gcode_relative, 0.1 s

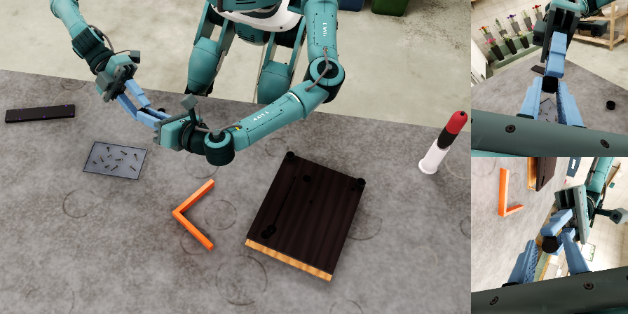R 557 -15 962, 41 87 -26, -35 41 84, 35. L 567 7 961, -17 -97 -19, -84 25 -49, 21. Base. Camera 1097 464 1830, -49 -22 -84, -41 91 0

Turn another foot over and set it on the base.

T1 G91 G1 X-1.6 Y-2.8 Z0.9
T2 G91 G1 X0.8 Y4.1 Z0.5 A0.4 B-0.1 C0.0 S9.1
